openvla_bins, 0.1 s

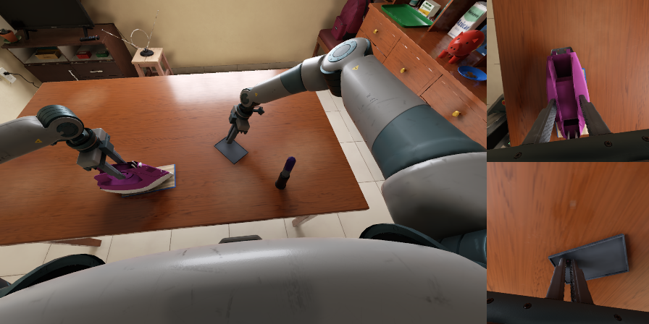R -70 -110 864, -39 54 74, 23 84 -49, 10. L -466 31 666, -1 51 86, -22 -84 49, 48. Base. Camera 711, 0 -50 -86

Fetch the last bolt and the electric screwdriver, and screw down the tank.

127 127 127 131 141 120 42 128 128 128 128 128 128 95 128 128 128
